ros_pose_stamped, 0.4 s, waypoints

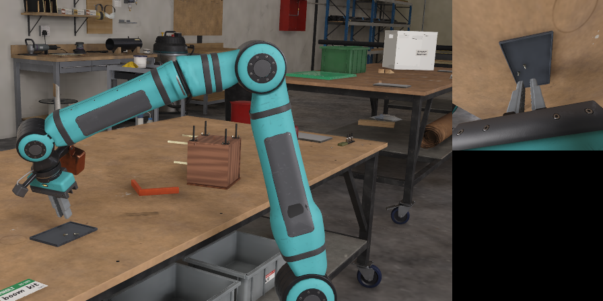R 600 317 67, 5 -41 -91, 99 11 1, 12. Base. Camera -501 1337 555, 51 -83 -21, -85 -53 3
pose: {position: {x: 0.5998, y: 0.3173, z: 0.0674}, orientation: {x: 0.652, y: 0.728, z: -0.138, w: 0.160}}
gripper: {position: 0.0121}
base: {forward: 0.0000, left: 0.0000, turn_left: 0.000}

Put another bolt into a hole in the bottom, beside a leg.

pose: {position: {x: 0.6000, y: 0.3216, z: 0.0347}, orientation: {x: 0.600, y: 0.671, z: -0.287, w: 0.328}}
base: {forward: 0.0000, left: 0.0002, turn_left: 0.000}
